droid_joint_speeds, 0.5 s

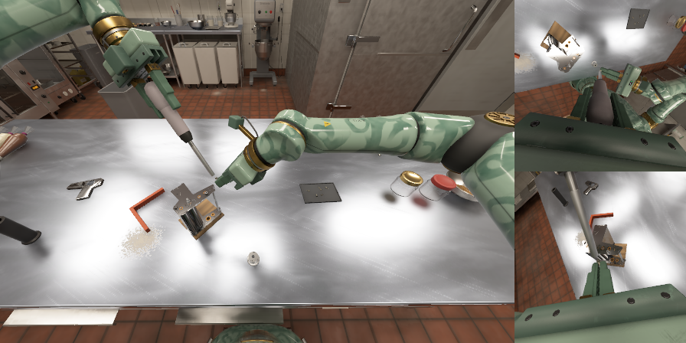R joints 98 24 -94 109 -108 49 8, 445 90 246, 10 70 -71, 93 -33 -19, 2. L joints 117 37 -93 66 -92 132 -20, 514 192 405, -34 -46 -82, -10 -85 52, 34. Torso joints 299. Base. Head 0 46. Camera 162 0 576, 69 0 -72, 0 -100 0

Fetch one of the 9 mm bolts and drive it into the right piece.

[0.06, -0.01, -0.04, 0.04, -0.16, -0.07, -0.16, 1.00, 0.00, 0.00, 0.00, 0.00, 0.00, 0.00, 0.00, 0.78, 0.000, 0.000, 0.000, 0.000, 0.00, 0.00]
